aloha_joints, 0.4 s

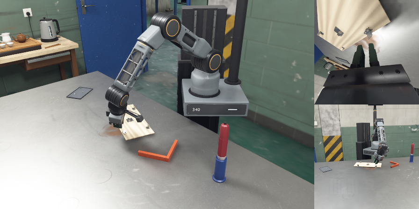R joints 51 46 95 -28 53 67, 293 -403 830, -40 -11 -91, 91 -16 -38, 14. Torso joints 480. Base. Camera 1337 -185 1477, -88 -4 -47, -3 100 -2
[0.894, 0.796, 1.653, -0.488, 0.928, 1.161, 0.15, 0.480, 0.000, 0.000, 0.000]

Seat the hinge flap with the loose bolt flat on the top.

[0.932, 0.943, 1.398, -0.339, 1.244, 1.478, 0.15, 0.480, 0.000, 0.000, 0.000]
